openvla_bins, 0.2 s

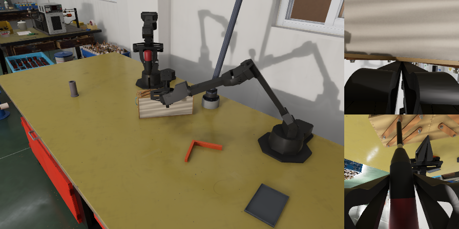R -116 -246 1208, 4 96 -29, 100 -2 6, 36. L -32 -109 1239, -7 -21 98, -100 4 -6, 0. Camera 664, 1 -86 -50

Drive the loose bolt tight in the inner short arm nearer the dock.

128 124 126 128 128 127 100 128 128 128 128 128 128 0
